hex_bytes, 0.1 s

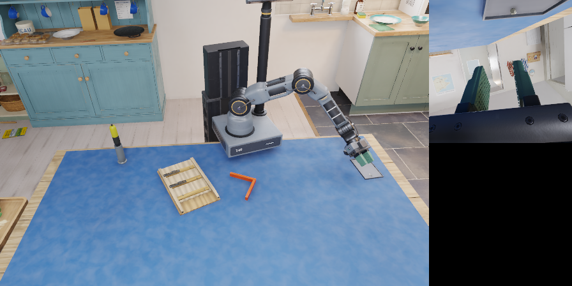R 698 999 1128, 40 47 -79, 89 1 46, 34. Base. Camera 1085, -2 61 79, 100 3 0

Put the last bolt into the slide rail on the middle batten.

83B85A8727647EF7B4A31800800800
